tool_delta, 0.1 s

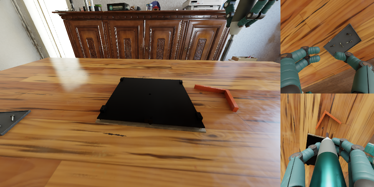R 277 -20 345, 0 100 0, 21 -1 -98, 24, tips 0 -22 145, 12 19 146, -12 19 146. L -493 130 257, 0 100 0, 76 0 -65, 32, tips 0 25 129, 12 -24 130, -12 -24 130. Base. Camera 1003, 0 54 84, 100 0 0

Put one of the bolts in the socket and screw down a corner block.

R500501498501500500485t500524489i500481493m500482493 L500500500500500500499t500501501i500500500m500500500 B499501541
